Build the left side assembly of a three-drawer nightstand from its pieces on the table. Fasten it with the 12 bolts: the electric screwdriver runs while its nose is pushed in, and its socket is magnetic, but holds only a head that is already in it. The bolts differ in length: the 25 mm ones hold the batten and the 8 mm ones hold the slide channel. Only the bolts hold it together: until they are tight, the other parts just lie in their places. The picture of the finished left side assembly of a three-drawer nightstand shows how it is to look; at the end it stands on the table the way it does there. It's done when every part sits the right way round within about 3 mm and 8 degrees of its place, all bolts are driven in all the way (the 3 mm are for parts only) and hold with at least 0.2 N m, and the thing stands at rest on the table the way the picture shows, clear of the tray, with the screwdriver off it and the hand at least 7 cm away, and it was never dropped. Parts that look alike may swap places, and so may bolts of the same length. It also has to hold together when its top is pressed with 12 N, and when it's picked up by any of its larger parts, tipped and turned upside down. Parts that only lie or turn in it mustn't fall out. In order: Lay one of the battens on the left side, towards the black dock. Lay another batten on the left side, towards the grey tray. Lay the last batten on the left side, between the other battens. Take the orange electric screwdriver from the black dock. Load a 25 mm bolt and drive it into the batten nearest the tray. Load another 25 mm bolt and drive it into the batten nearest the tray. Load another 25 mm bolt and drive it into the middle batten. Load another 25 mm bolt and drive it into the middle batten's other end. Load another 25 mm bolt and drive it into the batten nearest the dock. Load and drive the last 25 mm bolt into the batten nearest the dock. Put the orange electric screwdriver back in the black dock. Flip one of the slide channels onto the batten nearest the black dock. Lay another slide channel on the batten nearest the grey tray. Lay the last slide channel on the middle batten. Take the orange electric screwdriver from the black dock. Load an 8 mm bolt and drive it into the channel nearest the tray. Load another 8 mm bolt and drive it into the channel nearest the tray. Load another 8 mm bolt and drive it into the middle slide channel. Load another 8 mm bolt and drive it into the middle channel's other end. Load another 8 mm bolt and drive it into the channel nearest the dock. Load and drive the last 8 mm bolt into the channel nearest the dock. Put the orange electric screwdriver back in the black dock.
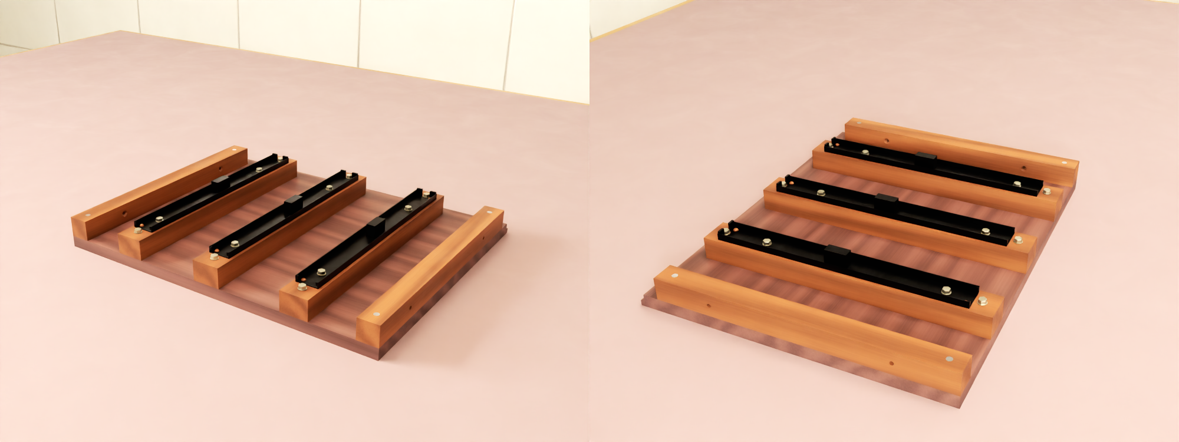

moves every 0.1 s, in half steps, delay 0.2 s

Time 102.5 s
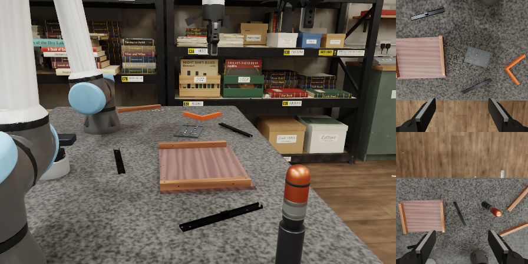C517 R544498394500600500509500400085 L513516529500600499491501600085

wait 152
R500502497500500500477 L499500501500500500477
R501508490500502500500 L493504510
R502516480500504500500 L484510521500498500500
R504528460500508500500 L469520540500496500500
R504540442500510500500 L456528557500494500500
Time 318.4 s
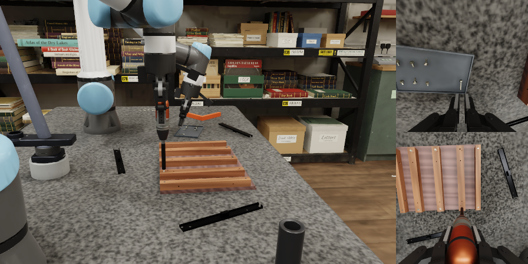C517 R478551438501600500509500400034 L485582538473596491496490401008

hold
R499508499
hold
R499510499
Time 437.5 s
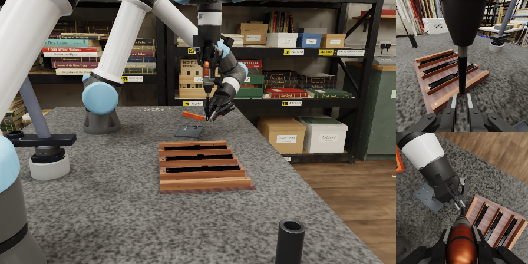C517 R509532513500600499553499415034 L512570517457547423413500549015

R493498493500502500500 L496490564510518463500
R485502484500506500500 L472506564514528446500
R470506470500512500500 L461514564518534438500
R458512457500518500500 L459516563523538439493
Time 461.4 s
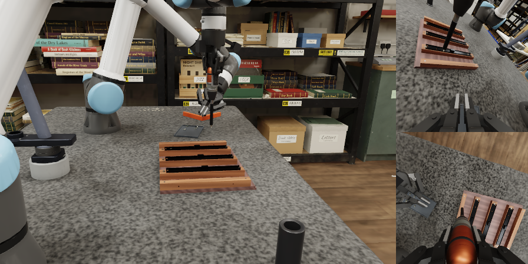C517 R513537498500600499534499406034 L505570535458563435413451509006

R509532457497526500500 L459508542563456517500
R503528481497516500500 L459510542563454514500
R500518497500508500500 L459512542563452511500
L461514540561448507500
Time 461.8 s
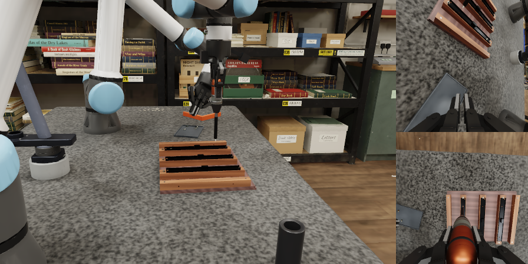C517 R516544486500600499511499401034 L496572544463582456428445458006

R500500500 L465518538560448503500
L468524533557448497500
R500498500 L476530524551450495500
L488532513544458494500
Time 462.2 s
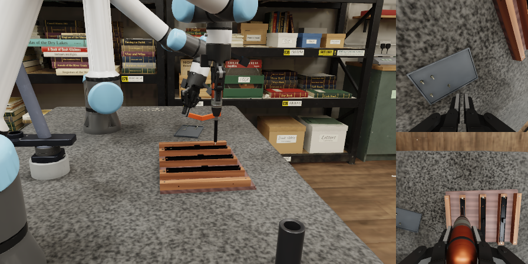C517 R515546486500600500509500400034 L488575552471594481456469416006

L495528506532468494500
L497520500521480495500
L500512500513488495500
hold
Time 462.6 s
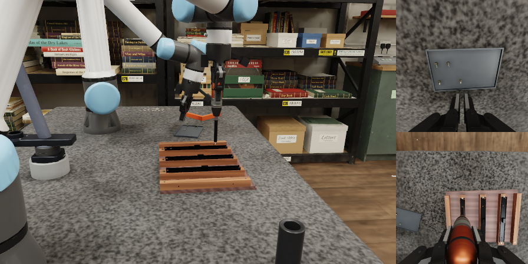C517 R515546486500600500509500400034 L485581555477597500482496402006

hold
hold
hold
hold
hold
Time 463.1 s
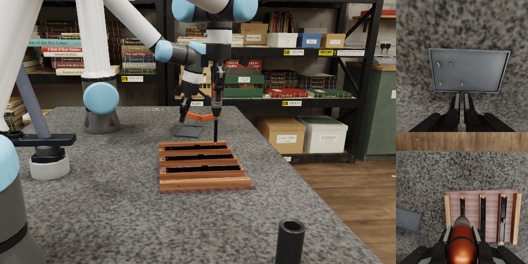C517 R515546486500600500509500400034 L485583555478598503485499401006

hold
hold
hold
hold
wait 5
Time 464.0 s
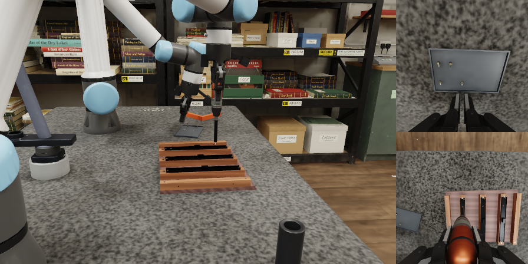C517 R515546486500600500509500400034 L485583555478598503485499401006

R500500500
R499506499
R500510497
R501510499
R500506500
R500504500
